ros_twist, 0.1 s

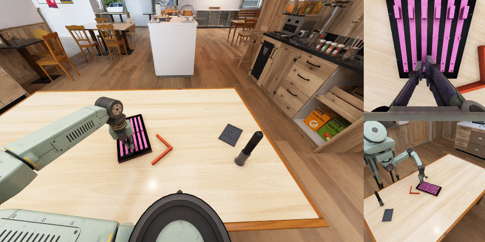R 598 251 50, 1 0 -100, 36 -93 0, 6. Base. Head -2 45. Camera 237 -3 576, 71 -2 -71, -4 -100 0

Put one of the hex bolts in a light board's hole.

twist: {linear: {x: 0.000, y: 0.001, z: -0.015}, angular: {x: 0.00, y: 0.00, z: 0.00}}
gripper: {position: 0.004}
cmd_vel: {linear: {x: 0.000, y: 0.000}, angular: {z: 0.00}}
head: {pan: 0.00, tilt: 0.00}
